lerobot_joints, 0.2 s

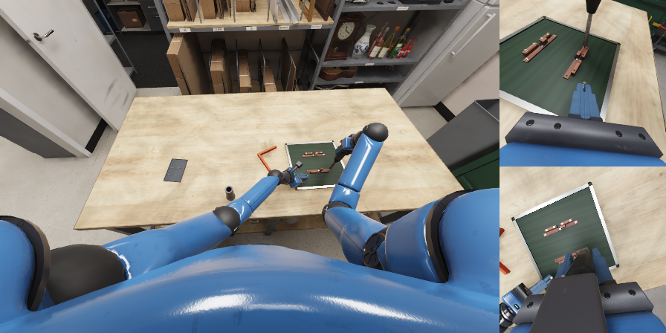R joints 32 23 97 8 -101 -20, 551 -479 176, 33 -6 -94, -17 -99 0, 37. L joints -45 29 45 54 -31 114, 491 -319 40, 24 -81 -53, -96 -28 0, 2. Torso joints 678. Base. Camera 99 -4 829, 52 -3 -86, -6 -100 0
{"right_j1.pos": 32.3, "right_j2.pos": 22.8, "right_j3.pos": 96.8, "right_j4.pos": 7.7, "right_j5.pos": -101.1, "right_j6.pos": -20.0, "right_grip.pos": 40, "left_j1.pos": -44.5, "left_j2.pos": 28.7, "left_j3.pos": 45.2, "left_j4.pos": 53.9, "left_j5.pos": -30.6, "left_j6.pos": 113.9, "left_grip.pos": 2, "t1.pos": 678.3, "forward.pos": 0.0, "left.pos": 0.0, "turn_left.pos": 0.0}

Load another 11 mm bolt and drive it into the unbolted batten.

{"right_j1.pos": 32.4, "right_j2.pos": 22.6, "right_j3.pos": 97.2, "right_j4.pos": 7.8, "right_j5.pos": -101.0, "right_j6.pos": -20.1, "right_grip.pos": 29, "left_j1.pos": -44.5, "left_j2.pos": 28.7, "left_j3.pos": 45.4, "left_j4.pos": 53.9, "left_j5.pos": -30.6, "left_j6.pos": 114.0, "left_grip.pos": 0, "t1.pos": 678.4, "forward.pos": 0.0, "left.pos": -0.1, "turn_left.pos": 0.0}
